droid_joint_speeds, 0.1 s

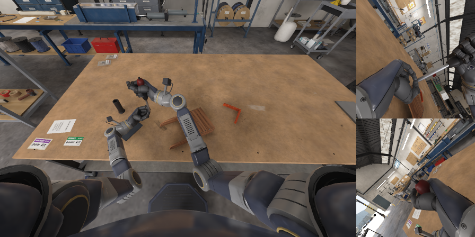R joints -39 33 14 79 64 -45 24, 504 225 347, -24 97 0, 97 24 6, 0, tips 35 65 103, 20 39 67, 5 38 67, -10 33 63, -22 32 60. L joints 0 18 36 60 90 -87 -9, 521 153 169, -1 -98 19, -100 1 0, 0, tips 18 -41 106, 20 -53 108, 7 -45 63, -10 -43 56, -22 -42 51. Torso joints 608. Base. Head 0 55. Camera 106 1 698, 57 0 -82, 0 -100 0

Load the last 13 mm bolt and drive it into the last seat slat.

[0.00, 0.00, 0.00, 0.00, 0.00, 0.00, 0.00, 1.00, 0.000, 0.000, 0.000, 0.000, 0.000, 0.000, 0.000, 0.000, 0.000, 0.000, 0.000, 0.000, 0.000, 0.000, 0.000, -0.01, -0.01, 0.00, 0.00, 0.01, 0.01, -0.01, 0.99, -0.005, 0.020, 0.015, -0.004, -0.020, 0.015, 0.000, 0.000, 0.000, 0.000, 0.000, 0.000, 0.000, 0.000, 0.000, 0.000, 0.000, 0.000, 0.00, 0.00, 0.00]
